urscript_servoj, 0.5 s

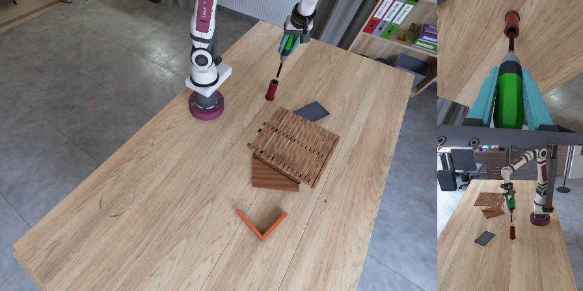R joints -31 3 111 -2 78 -120, 229 229 266, -16 27 -95, -85 -52 0, 31. Camera 410 -489 725, -28 41 -87, 82 57 0
servoj([-0.5493, 0.0593, 1.9453, -0.0391, 1.3675, -2.1017])
rq_move(157)

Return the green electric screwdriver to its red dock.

servoj([-0.5724, 0.1978, 2.0905, 0.1363, 1.0660, -2.1753])
rq_move(189)
